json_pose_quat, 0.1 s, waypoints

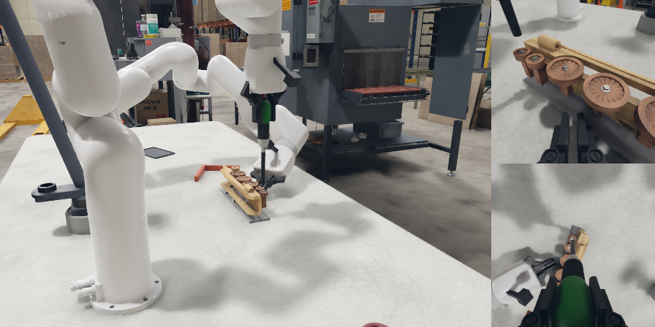R 424 -113 1034, -2 -1 -100, -95 -31 2, 34. L 463 4 798, -72 -55 -42, -61 80 0, 8. Camera 37 -1019 1201, 34 90 -29, 94 -35 -1
{"right": {"position": [0.424, -0.113, 1.034], "rotation": [0.009, 0.811, -0.585, -0.004], "gripper": 0.034}, "left": {"position": [0.463, 0.004, 0.798], "rotation": [0.511, 0.269, -0.798, 0.172], "gripper": 0.008}}

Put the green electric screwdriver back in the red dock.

{"right": {"rotation": [0.003, 0.810, -0.586, -0.002], "gripper": 0.000}, "left": {"position": [0.463, 0.005, 0.798], "rotation": [0.507, 0.272, -0.800, 0.171], "gripper": 0.009}}
